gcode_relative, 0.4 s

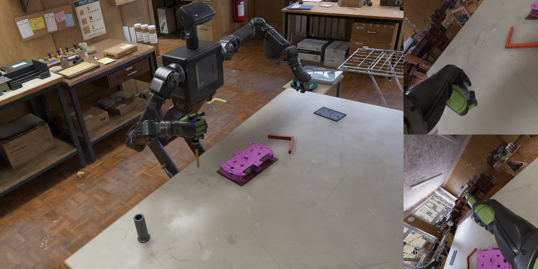R 400 -371 1118, 24 97 2, 97 -24 -1, 0, tips 66 95 80, 22 49 79, 5 47 78, -12 45 78, -29 50 79. L 415 402 911, 0 0 -100, -94 34 0, 5, tips 18 -33 107, 18 -61 108, 6 -44 74, -10 -40 66, -21 -39 59. Base. Camera 1196 -1247 1759, -59 62 -52, 76 64 -9

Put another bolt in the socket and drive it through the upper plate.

T1 G91 G1 X-0.3 Y-1.9 Z-0.5
T2 G91 G1 X-0.3 Y-1.5 Z0.8
M100 (base) 2.3 18.7 0.0
